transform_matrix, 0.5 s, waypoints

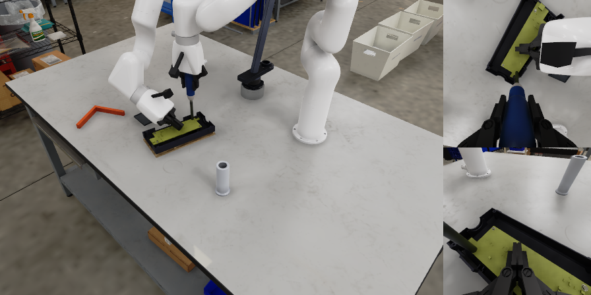R 408 -13 55, -30 80 -52, 94 35 0, 0. L 329 -16 192, 0 -1 -100, 33 -94 1, 34. Camera 1011 800 818, -54 -52 -66, -70 72 0
right matrix: -0.180 0.938 -0.295 0.408 0.487 0.346 0.802 -0.013 0.855 0.001 -0.519 0.055; gripper: 0.000
left matrix: 0.943 0.332 -0.003 0.329 0.332 -0.943 -0.010 -0.016 -0.006 0.009 -1.000 0.192; gripper: 0.034

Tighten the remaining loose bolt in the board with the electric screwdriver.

right matrix: -0.179 0.938 -0.296 0.408 0.492 0.345 0.799 -0.013 0.852 -0.003 -0.524 0.052
left matrix: 0.945 0.328 -0.005 0.329 0.328 -0.945 -0.009 -0.016 -0.008 0.007 -1.000 0.195; gripper: 0.000
